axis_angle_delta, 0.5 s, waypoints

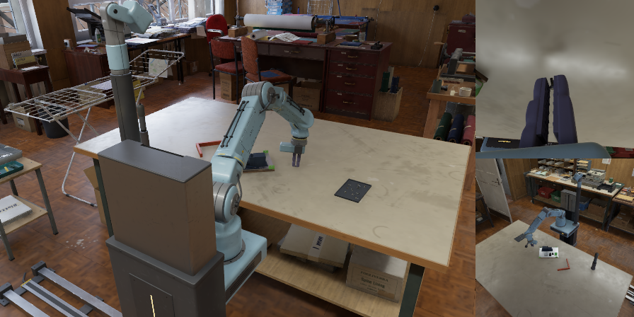R 656 8 798, -13 0 -99, 38 -92 -5, 6. Base. Camera -696 -570 1543, 75 49 -44, 54 -84 -2

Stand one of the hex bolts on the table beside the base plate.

position: -0.6 6.5 -1.3; rotation: -0.29 0.91 -0.31 15.6; gripper: 0.0
base: 0.0 0.0 0.0
